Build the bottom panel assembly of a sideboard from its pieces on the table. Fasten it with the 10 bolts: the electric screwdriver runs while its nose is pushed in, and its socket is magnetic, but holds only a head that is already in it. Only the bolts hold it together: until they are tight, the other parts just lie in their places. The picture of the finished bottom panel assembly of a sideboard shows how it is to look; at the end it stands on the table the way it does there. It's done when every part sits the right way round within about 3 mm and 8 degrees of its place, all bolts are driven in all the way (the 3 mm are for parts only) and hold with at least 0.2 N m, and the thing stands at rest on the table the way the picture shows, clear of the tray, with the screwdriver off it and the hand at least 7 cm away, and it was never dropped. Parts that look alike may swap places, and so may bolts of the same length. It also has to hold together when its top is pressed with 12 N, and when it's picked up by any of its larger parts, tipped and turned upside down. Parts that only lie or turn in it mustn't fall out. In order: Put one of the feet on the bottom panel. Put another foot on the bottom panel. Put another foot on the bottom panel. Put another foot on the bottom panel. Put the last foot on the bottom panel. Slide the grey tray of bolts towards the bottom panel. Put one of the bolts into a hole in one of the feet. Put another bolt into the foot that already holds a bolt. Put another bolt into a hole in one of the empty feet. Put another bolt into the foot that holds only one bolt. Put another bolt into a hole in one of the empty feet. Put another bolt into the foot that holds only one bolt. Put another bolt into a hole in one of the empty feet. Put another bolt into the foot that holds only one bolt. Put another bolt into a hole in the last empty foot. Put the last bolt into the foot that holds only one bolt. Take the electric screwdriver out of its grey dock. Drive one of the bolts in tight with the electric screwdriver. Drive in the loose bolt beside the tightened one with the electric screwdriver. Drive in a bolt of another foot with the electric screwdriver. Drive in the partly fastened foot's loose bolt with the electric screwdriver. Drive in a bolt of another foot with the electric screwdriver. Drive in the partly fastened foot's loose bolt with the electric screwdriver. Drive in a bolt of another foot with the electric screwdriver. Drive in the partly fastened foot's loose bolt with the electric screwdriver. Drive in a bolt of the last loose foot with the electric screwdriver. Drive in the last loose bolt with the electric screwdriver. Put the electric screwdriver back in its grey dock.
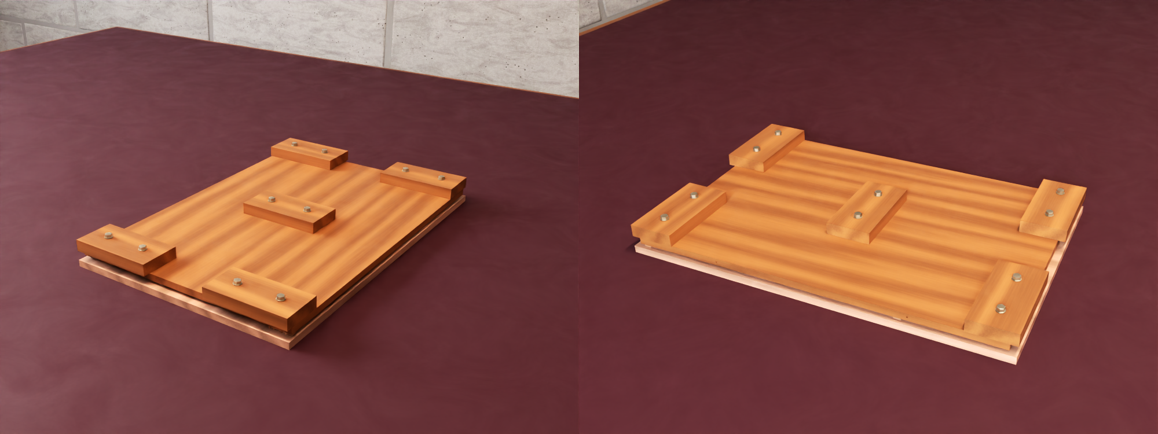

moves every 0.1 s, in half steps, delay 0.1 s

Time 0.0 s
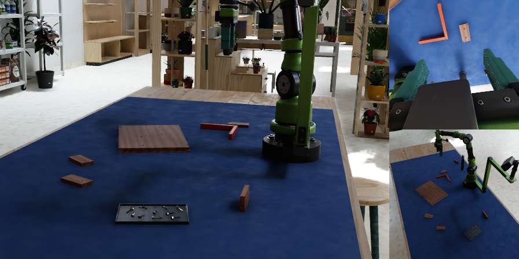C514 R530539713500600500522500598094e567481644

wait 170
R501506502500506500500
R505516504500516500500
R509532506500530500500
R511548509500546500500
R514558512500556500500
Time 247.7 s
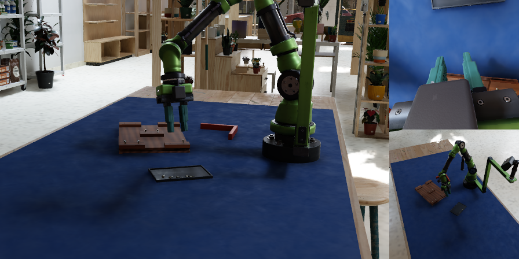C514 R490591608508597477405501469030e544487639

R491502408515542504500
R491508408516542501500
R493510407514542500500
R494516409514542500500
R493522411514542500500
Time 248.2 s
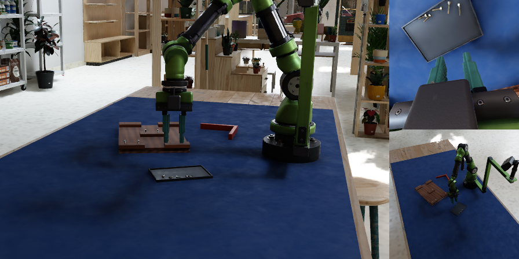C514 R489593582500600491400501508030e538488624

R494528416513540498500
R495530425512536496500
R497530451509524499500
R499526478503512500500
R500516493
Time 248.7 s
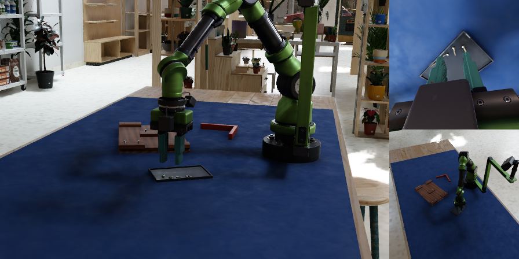C514 R488601566500600500406500535030e531496610

hold
hold
hold
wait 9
R500504500500500500470
R500514500
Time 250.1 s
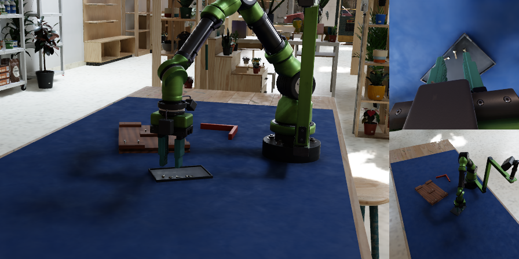C514 R488602565500600500406500535030e530496609

R499524498
R499524498
R499520498
R500514500
R500510500
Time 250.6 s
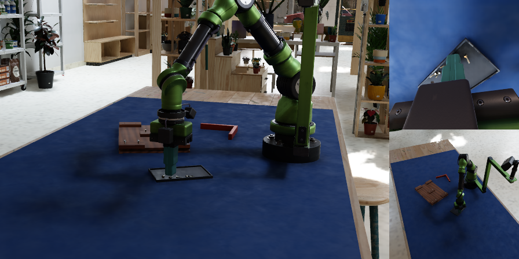C514 R488608565500600500406500535000e528499608

hold
hold
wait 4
R498502501
hold
R500502500
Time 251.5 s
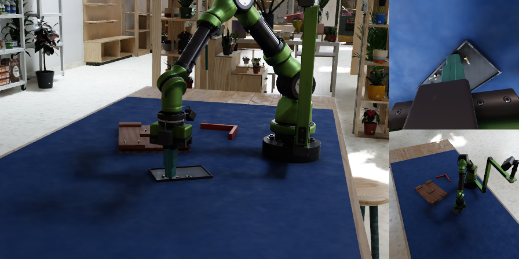C514 R488608565500600500406500535000e527499608

R502502503
R504504509
R505504514
R505502514
R505502514
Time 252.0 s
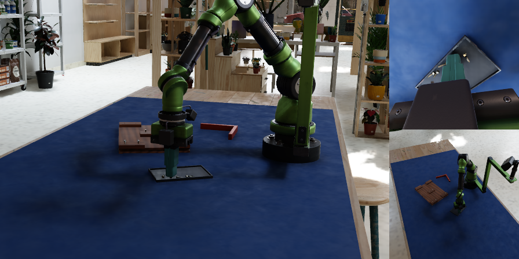C514 R488609567500600500406500535000e528498609

R507502513
R507502513
R505502514
R505502514
R505502514
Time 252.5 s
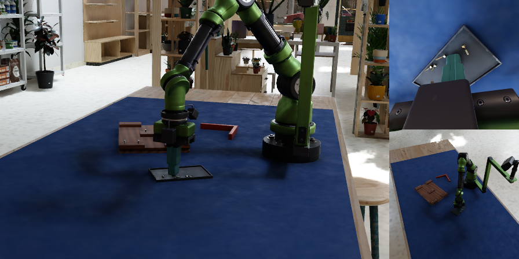C514 R490609571500600500406500535000e529497611

R505502511
R505502511
R504502509
hold
hold
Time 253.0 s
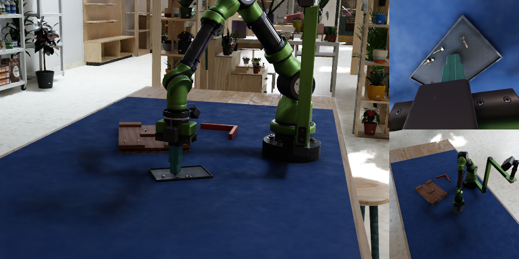C514 R491609573500600500406500535000e530496612

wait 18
R500496500502500499500
R500480500503500498500
R497466495510496497540
R493468487527490490500
R491476484543486484500
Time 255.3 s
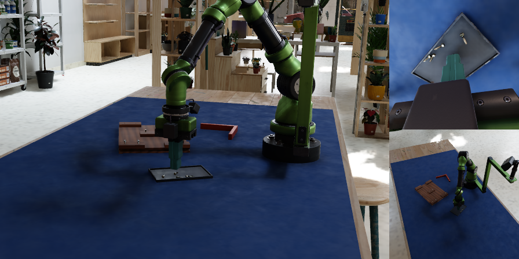C514 R490604573502600507405500533000e530496609

R489480481550486484500
R487482478551484486500
R486486480554484486500
R486490480555484488500
R485494479555484490500e493600411
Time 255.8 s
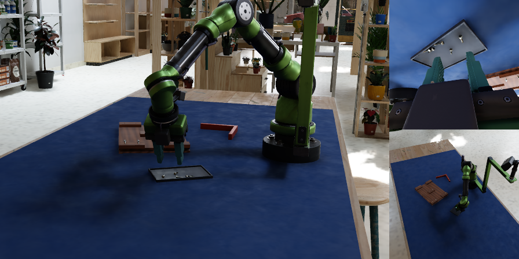C514 R487599568510587549402500520040e526510591

R484498477553484492500e496610422
R483502480550486494500e503620429
R489508481541488495500e510616441
R495522486525492497500
R497528495512496499500
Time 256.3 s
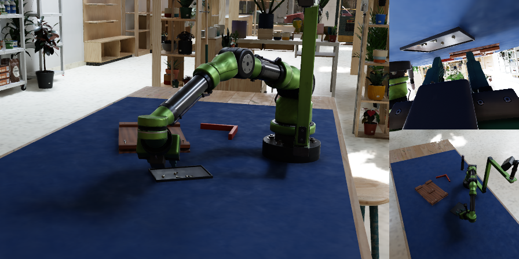C514 R484598562506555584400500507040e526540570

R497516500e494522499
R500504500
hold
hold
hold
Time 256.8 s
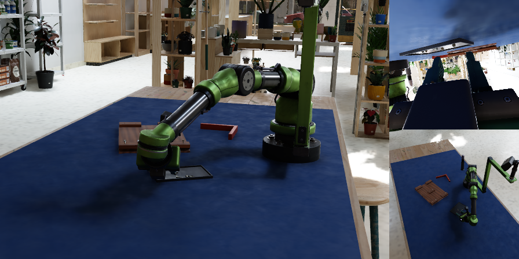C514 R483602561505550586400500505040e526547568

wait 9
R500500500500500500470
hold
hold
hold
hold
hold
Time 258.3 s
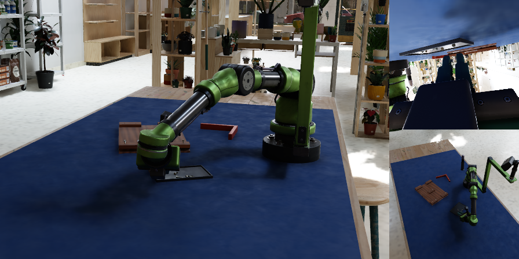C514 R483602561505550586400500505010e526547568

R500502503
R500506517
R499512530
R500518532
R503520528
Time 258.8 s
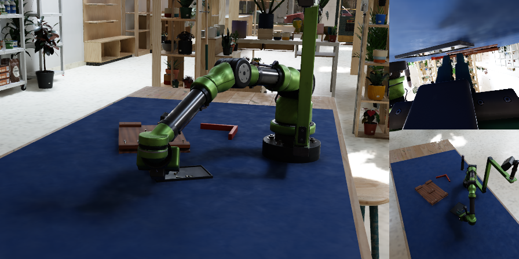C514 R483604565504550586400500505010e524543571

R502518516
R499514506500500500490
R500508500
hold
hold
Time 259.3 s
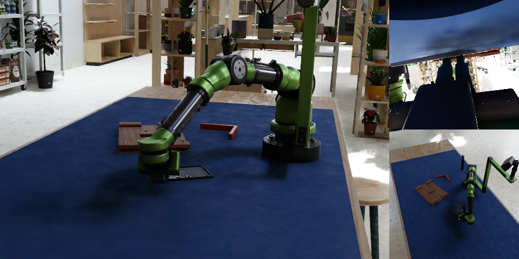C514 R483607568505550586400500505009e522542573

hold
hold
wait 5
Re527498476
hold
hold
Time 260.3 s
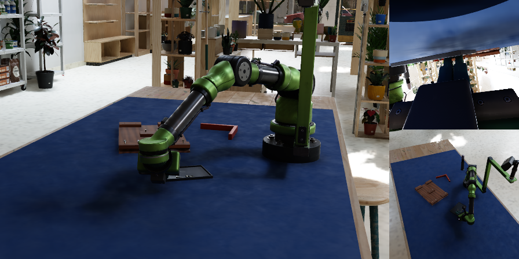C514 R483607568504550586400500505006e525542570

hold
R500494500
R500476500e497480510
R500456514491504501500e484444536
R504448539477508502500
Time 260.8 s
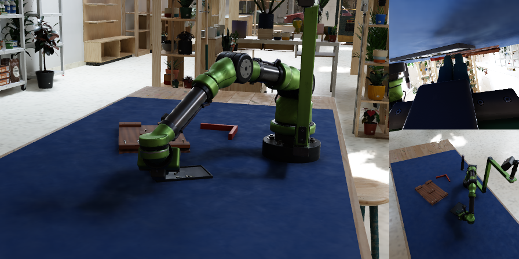C514 R483602570505552585400500506006e524535574

R509452560464512504500
R512464572455518505500
R513472580449520507500
R511476583447520511500
R509480585446520514500
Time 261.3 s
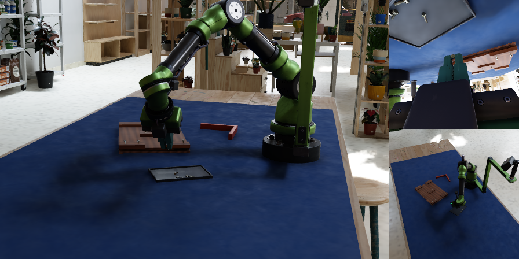C514 R485592590511584553402500521006e523503608

R510488586446520514500
R508494587447520516500e575438609
R504496588447520518500
R501500588446520521500
R500506589449520524500
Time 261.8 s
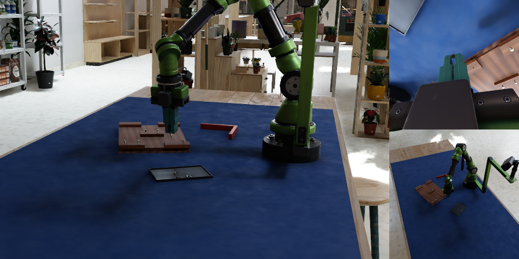C514 R487591614502600502408501539006e543486636

R498508587451520525500
R501510583454518525500e544498557
R501516570465516523500
R499524543480510514500
R500522517492504506500
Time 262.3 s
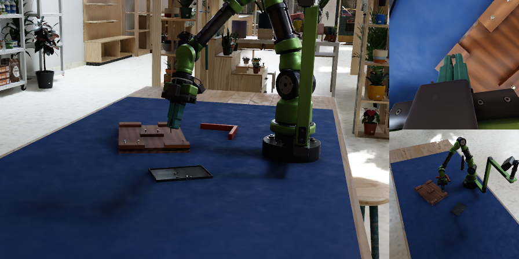C514 R486595633480593468415500552006e552486652

R501512504
hold
hold
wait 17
R500510500
R500524500
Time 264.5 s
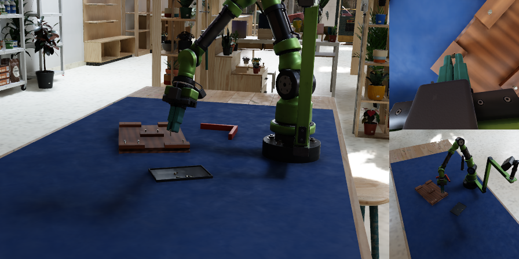C514 R486596634479592467415500553006e551488654

R500526500
R500520500
R500516500
R500512500
R500508500
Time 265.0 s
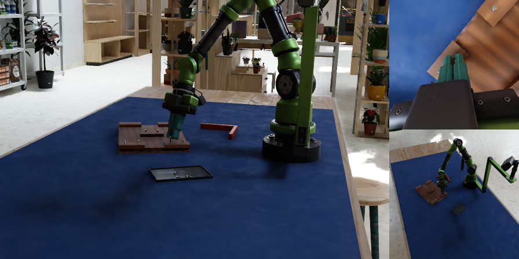C514 R486602634480592467415500553006e548490657

hold
hold
hold
hold
hold
